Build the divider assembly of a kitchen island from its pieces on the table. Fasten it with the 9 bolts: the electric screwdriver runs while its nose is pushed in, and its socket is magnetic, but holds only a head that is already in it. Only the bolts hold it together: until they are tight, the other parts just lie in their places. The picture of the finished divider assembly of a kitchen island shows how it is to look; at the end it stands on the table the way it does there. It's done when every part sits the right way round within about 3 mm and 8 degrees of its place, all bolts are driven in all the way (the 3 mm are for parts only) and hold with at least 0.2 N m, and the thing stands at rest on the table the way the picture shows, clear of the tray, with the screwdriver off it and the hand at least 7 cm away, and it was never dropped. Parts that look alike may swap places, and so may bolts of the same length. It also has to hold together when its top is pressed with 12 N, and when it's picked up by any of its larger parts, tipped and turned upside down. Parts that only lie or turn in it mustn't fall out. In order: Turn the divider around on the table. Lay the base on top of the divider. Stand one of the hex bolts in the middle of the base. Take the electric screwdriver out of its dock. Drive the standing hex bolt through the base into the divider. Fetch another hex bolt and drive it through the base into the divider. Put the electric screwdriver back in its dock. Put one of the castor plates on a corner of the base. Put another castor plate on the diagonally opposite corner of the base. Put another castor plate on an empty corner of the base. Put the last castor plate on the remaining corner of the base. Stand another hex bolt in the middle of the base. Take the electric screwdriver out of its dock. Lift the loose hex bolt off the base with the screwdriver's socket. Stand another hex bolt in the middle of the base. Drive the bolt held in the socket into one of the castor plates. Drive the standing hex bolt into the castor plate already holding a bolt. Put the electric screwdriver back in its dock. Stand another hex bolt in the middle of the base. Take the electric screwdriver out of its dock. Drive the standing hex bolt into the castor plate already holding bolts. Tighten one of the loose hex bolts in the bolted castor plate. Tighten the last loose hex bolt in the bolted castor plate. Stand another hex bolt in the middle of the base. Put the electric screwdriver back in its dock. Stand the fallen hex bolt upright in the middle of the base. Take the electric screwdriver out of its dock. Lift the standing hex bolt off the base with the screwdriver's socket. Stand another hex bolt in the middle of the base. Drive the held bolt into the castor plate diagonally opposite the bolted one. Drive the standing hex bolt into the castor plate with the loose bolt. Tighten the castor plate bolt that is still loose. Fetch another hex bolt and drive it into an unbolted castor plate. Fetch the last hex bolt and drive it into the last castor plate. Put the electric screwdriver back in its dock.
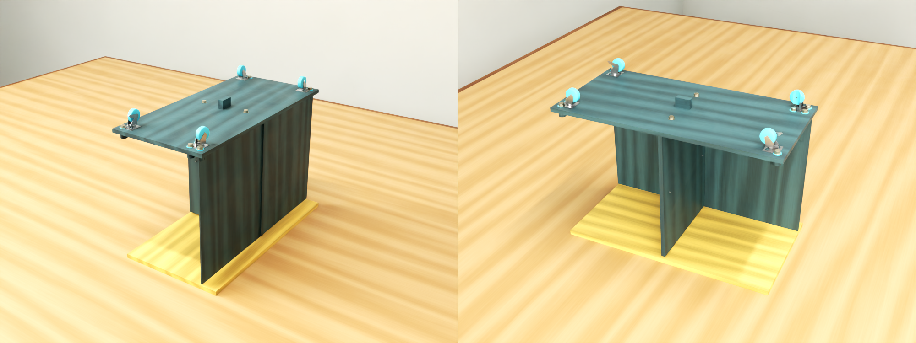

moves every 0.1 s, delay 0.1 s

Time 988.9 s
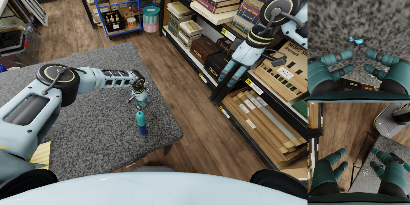C558 R570584333505600497430501429056t518464631i519536631m481536631r481464631e616547274 L479665353503600505425499566023t519520609i519480609m481480609r481520609e433565304 E500558

L499500499
L499500499500500500500
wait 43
L497501497
L494505492500498499500
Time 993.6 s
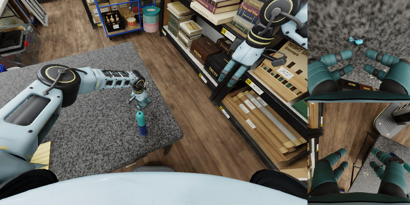C558 R570584333505600497430501429056t518464631i519536631m481536631r481464631e616547274 L479666353503600505424499565023t519520609i519480609m481480609r481520609e434565304 E500558

L493508490
L494510492
L496509495
hold
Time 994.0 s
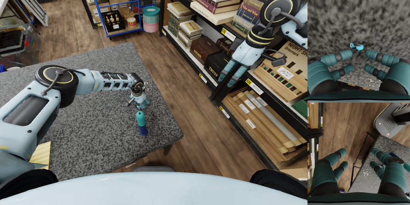C558 R570584333505600497430501429056t518464631i519536631m481536631r481464631e616547274 L478668351504600506423499564023t519520609i519480609m481480609r481520609e432566304 E500558

hold
hold
hold
hold
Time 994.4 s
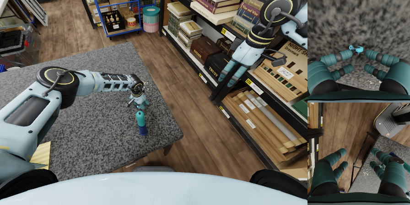C558 R570584333505600497430501429056t518464631i519536631m481536631r481464631e616547274 L477669351504600505423499564023t519520609i519480609m481480609r481520609e432566304 E500558

hold
hold
hold
hold
hold
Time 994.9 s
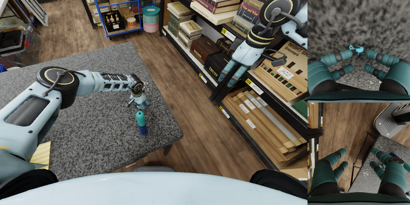C558 R570584333505600497430501429056t518464631i519536631m481536631r481464631e616547274 L477669351504600505423499564023t519520609i519480609m481480609r481520609e432566304 E500558

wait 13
L500501498
L502504496
L503507495
L504509494
L505506494
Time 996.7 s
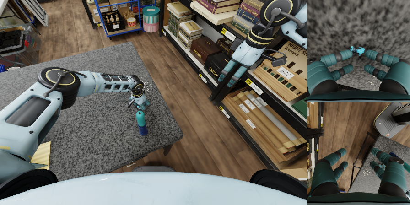C558 R570584333505600497430501429056t518464631i519536631m481536631r481464631e616547274 L478671350504600505423499564023t519520609i519480609m481480609r481520609e432567303 E500558

L507501494500500500500
L506492494500501500500
L503484495500504500500
L499483497500515500500
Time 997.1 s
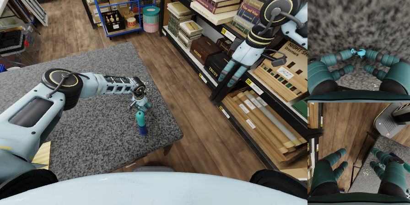C558 R570584333505600497430501429056t518464631i519536631m481536631r481464631e616547274 L480672348504600505423499564024t519520609i519480609m481480609r481520609e434568303 E500558

L497488499500529500500
L496493500500541499500
L495497500500547499500
L494499500500549499500
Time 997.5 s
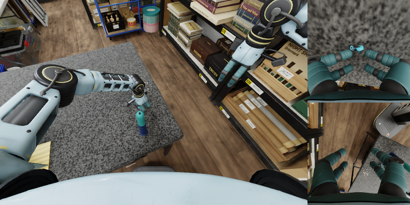C558 R570584333505600497430501429056t518464631i519536631m481536631r481464631e616547274 L480667348505600504442499581024t519520609i519480609m481480609r481520609e431565304 E500558

L495499500501550499500t500499500i500501500m500501500
L496499500501550499500
L496500500500550499500
L496500500500550499500
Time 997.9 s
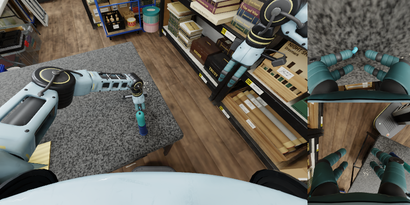C558 R570584333505600497430501429056t518464631i519536631m481536631r481464631e616547274 L479667348507600501492499600022t519519609i519481609m481481609r481520609e430566303 E500558

L496500500500551499500r500499500
L495499500500551499500
L495499500500550499500
L495499499500550499500
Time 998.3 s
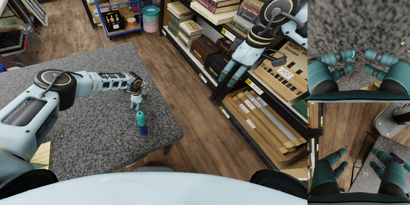C558 R570584333505600497430501429056t518464631i519536631m481536631r481464631e616547274 L478667349508600496546500589022t519519609i519481609m481481609r481519609e430568303 E500558

L496499500500550499500t500499500
L497499500499551499500e511502500
L497499500499551499500
L496499499499551500500
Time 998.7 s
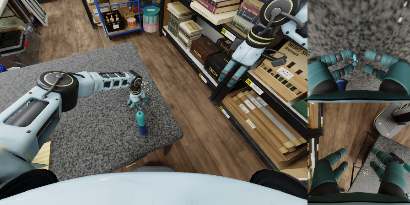C558 R571584333505600497430501429056t518464631i519536631m481536631r481464631e616547274 L477667349506600492586499551021t519518609i519481609m481481609r481519609e432569303 E500558

L496499499500550500500i500501500m500501500r500499500
L496499499500550500500
L496499499499550500500
L496500499499550500500
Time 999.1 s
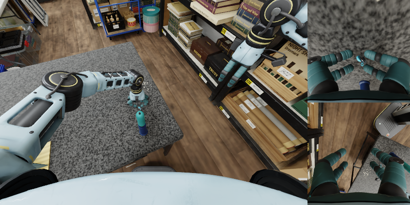C558 R570584333505600497430501429056t518464631i519536631m481536631r481464631e616547274 L476667348500599489600500498020t519518609i519482609m481482609r481518609e434570303 E500558

L496500499499550500500
L496500499499550500500
L496499499499550500500
L496499499500551501500
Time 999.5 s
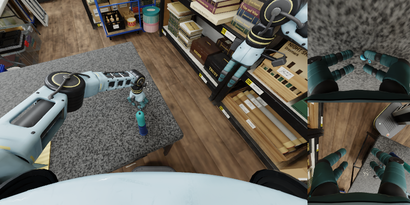C558 R570584333505600497430501429056t518464631i519536631m481536631r481464631e616547274 L474667348494599490584499446020t519518609i519482609m481482609r481518609e436570303 E500558

L496499499500551501500t500499500i500501500m500501500
L496499500500550501500
L496499500499550501500
L496499499499550501500
